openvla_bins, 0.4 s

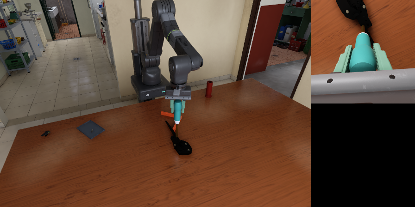R 103 30 877, 4 83 56, -99 -2 11, 37. Base. Camera 703, -4 -84 -55

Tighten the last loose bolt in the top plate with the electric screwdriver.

127 111 116 127 110 116 3 128 128 128
